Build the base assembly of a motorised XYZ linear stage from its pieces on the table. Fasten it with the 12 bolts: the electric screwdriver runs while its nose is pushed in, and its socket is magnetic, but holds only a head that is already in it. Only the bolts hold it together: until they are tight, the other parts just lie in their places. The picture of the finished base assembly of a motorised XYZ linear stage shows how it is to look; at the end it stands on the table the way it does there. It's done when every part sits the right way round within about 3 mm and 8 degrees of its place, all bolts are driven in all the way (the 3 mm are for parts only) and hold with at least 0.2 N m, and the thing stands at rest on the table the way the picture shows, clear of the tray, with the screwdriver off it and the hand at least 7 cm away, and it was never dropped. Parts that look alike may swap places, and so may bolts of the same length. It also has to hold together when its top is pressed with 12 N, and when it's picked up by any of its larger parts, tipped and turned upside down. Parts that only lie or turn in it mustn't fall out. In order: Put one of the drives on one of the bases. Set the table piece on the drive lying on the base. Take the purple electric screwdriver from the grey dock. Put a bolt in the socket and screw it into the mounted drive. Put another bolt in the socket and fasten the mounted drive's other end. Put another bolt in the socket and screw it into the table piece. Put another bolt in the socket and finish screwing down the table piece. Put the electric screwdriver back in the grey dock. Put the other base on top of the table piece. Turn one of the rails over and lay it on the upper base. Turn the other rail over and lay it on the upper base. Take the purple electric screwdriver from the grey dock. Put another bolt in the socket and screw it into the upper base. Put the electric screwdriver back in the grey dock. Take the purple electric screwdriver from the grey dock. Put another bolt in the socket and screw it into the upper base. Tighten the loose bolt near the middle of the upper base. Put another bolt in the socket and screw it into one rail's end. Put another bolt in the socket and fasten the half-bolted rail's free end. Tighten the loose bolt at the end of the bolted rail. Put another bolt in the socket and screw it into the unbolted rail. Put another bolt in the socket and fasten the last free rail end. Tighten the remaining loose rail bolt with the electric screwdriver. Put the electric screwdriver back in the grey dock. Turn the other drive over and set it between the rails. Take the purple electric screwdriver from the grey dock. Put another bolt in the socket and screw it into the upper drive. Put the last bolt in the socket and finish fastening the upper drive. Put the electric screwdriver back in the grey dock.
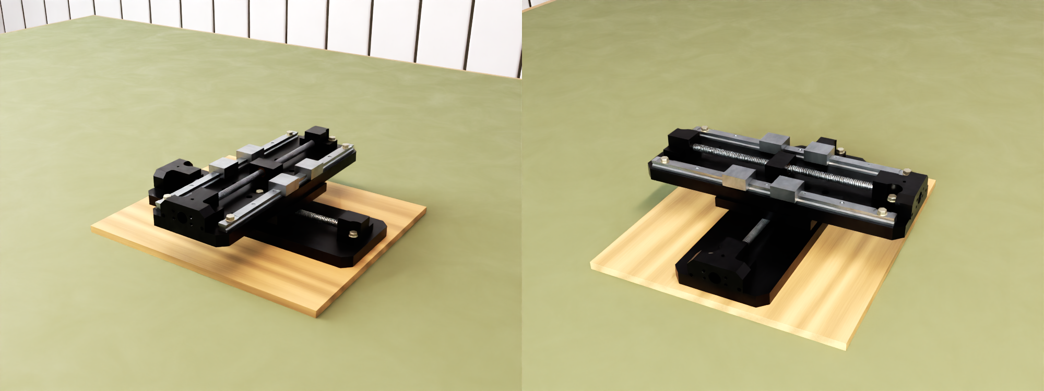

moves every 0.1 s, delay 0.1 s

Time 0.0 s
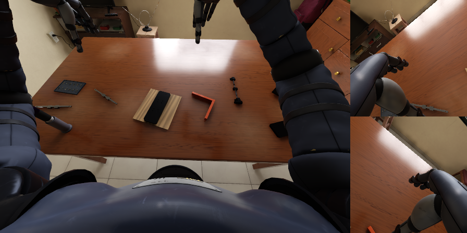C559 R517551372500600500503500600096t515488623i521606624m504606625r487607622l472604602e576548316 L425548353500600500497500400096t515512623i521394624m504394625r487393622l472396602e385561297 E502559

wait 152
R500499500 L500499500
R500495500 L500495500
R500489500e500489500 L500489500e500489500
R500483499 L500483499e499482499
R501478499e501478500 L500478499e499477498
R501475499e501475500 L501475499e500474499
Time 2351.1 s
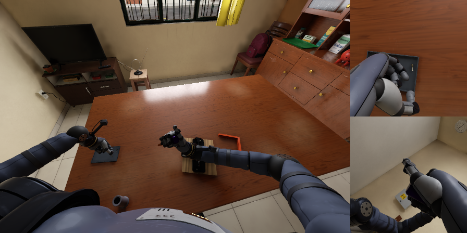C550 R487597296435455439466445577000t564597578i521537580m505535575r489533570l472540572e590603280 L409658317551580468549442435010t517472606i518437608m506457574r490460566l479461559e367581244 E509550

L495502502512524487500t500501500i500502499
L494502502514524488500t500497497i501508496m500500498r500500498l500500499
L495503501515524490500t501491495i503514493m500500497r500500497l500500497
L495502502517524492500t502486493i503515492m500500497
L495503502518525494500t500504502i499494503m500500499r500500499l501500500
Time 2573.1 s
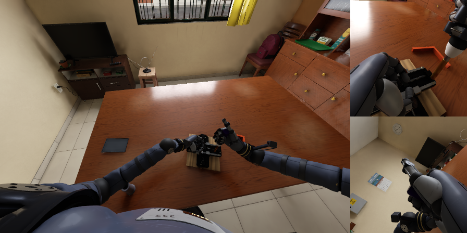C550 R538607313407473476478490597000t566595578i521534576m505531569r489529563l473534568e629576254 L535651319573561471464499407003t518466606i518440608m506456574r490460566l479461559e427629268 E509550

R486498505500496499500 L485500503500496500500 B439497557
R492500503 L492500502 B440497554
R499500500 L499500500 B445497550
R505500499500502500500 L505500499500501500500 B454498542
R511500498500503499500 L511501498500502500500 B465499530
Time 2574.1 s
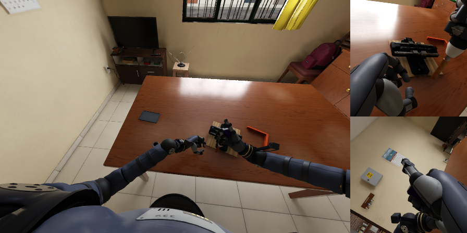C550 R541607312406473480482491598000t566595578i521534576m505531569r489529563l473534568e629576252 L539652318573561469461500408003t518466606i518440608m506456574r490460566l479461559e426629265 E509550

R502499496 L502498497500501500500
hold
hold
hold
hold
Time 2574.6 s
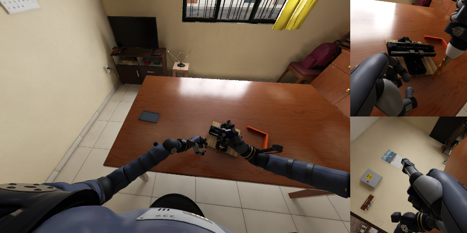C550 R543607311405473481483490598000t566595578i521534576m505531569r489529563l473534568e630575251 L540651317572561468460500408003t518466606i518440608m506456574r490460566l479461559e428629266 E509550

hold
hold
hold
hold
hold
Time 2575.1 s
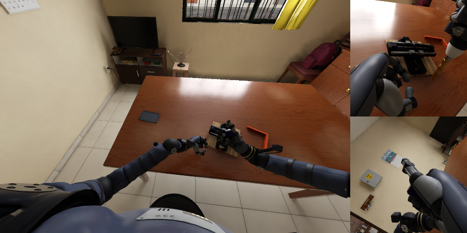C550 R543607311406473481483490598000t566595578i521534576m505531569r489529563l473534568e630575251 L540651317572561468460500408003t518466606i518440608m506456574r490460566l479461559e428629266 E509550

hold
hold
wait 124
R491493501 L488495502
R477483502 L468488506
R462482505 L455483509
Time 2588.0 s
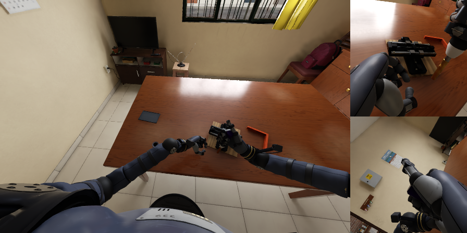C550 R542607311405473481483491598000t566595578i521534576m505531569r489529563l473534568e630575251 L540651317572561468460500408003t518466606i518440608m506456574r490460566l479461559e427629266 E509550

R452491507500501499500 L452482509
R449498508 L453484509
R449500509m500502494 L454486510
R448500508500502499500e476526524 L454488511
R448500507 L454490511
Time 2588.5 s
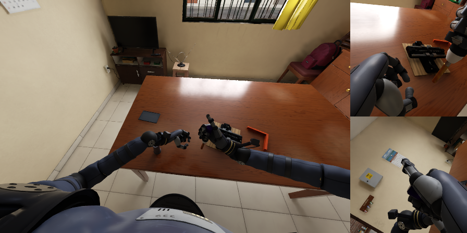C550 R518602315405473482484490598000t566595578i521534576m505531569r489529563l473534568e623584260 L514642322572562468460500408003t518466606i518440608m506456574r490460566l479461559e404620268 E509550

R448499507 L452494511
R450499507500502499500 L451497510
R450499507 L450499510
R450499508e461527515 L451500510
R449499509m500502494 L451501510
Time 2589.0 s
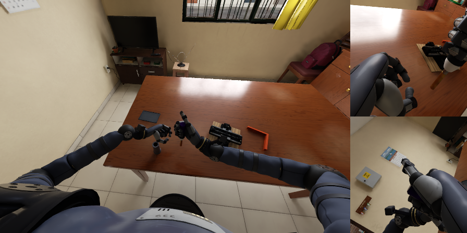C550 R490601319405473484486490599000t566595578i521534576m505531568r489529563l473534568e607598270 L488639328572562468460500408003t518466606i518440608m506456574r490460566l479461559e385604267 E509550

R448500509500502499500 L451502510
R450500508 L451503510
R456500507e458518507 L450503510
R467500506 L451505510
R478500504500502499500 L453508510
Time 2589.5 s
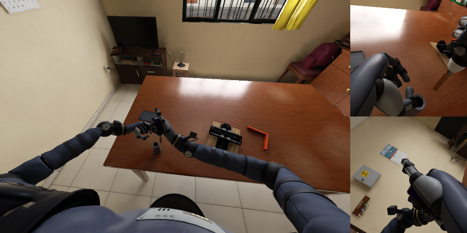C550 R464601323405473485487490599000t566595578i521534576m505531568r489529563l473534568e584610276 L461640334572561468460500408003t518466606i518440608m506456574r490460566l479461559e376595260 E509550

R489500502 L455511509
L455512509
R500500500 L458512509
R500500500500500500500 L463512509
L472509506
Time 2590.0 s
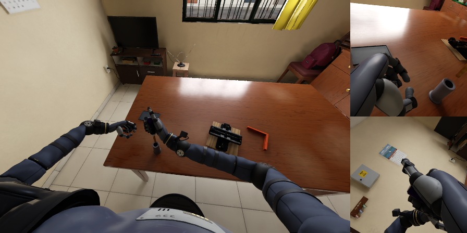C550 R458601324404474486489490599000t566595578i521534576m505531568r489529563l473534568e578613276 L438645338572561468460500408003t517466606i518440608m506456574r490460566l479461559e376596258 E509550

L481506504
L490503502
hold
hold
hold
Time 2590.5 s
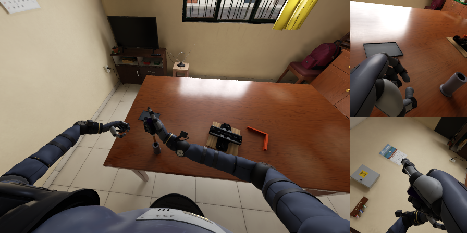C550 R458601324405473486489490599000t566595578i521534576m505531568r489529563l473534568e578613276 L427649341572561468460500408003t518466606i518440608m506456574r490460566l479461559e377597260 E509550

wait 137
R500501499
R498505499
R497510499
R498510499
R499508499
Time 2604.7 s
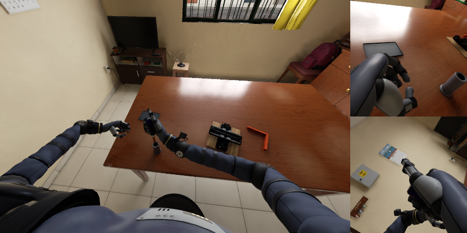C550 R457604324405473486489490599000t566595578i521534576m505531568r489529563l473534568e577613276 L427649341572561468460500408003t518466606i518440608m506456574r490460566l479461559e377597260 E509550

R499505500
R500501500
hold
hold
hold
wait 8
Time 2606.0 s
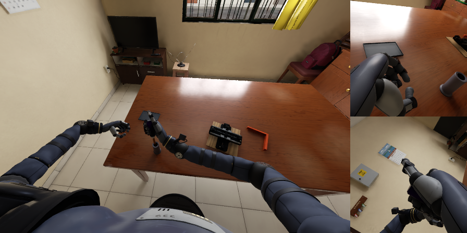C550 R457606324405473486489490599000t566595579i521534576m505531568r489529563l473534568e576613277 L427649341572561468460500408003t518466606i518440608m506456574r490460566l479461559e377597260 E509550

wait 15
R501502500
R501504500
R500505500
R500505500
R500505500
R500505499
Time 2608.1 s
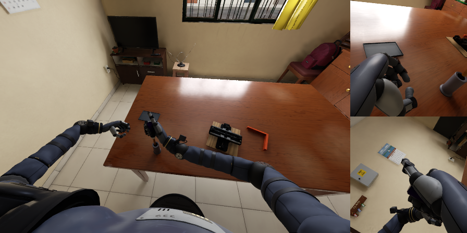C550 R457608324405473486489490599000t566595579i521534576m505531568r489529563l473534568e576613277 L427649341572561468460500408003t518466606i518440608m506456574r490460566l479461559e377597260 E509550

R500505500
R500505500
R500505500
R500505499
R500505500
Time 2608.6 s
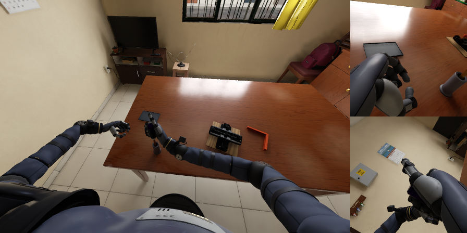C550 R457611324405473486489490599000t566595579i521534576m505531568r489529563l473534568e576613277 L427649341572561468460500408003t518466606i518440608m506456574r490460566l479461559e377597260 E509550

R500504500
hold
hold
hold
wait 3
R501504500
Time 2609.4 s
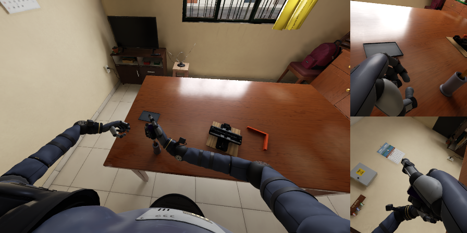C550 R457613324405473486489490599000t566595579i521534576m505531568r489529563l473534568e575613277 L427649341572561468460500408003t518466606i518440608m506456574r490460566l479461559e377597260 E509550

R501516499
R501524499
R500526499
R499522500
R500517500
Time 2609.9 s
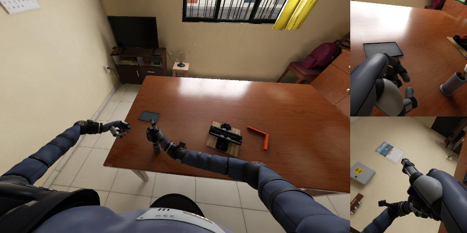C550 R457623324405473486489490599000t566595579i521534576m505531568r489529563l473534568e573614277 L427649341572561468460500408003t518466606i518440608m506456574r490460566l479461559e377597260 E509550

R501511500e496498504
R501505500
hold
hold
hold
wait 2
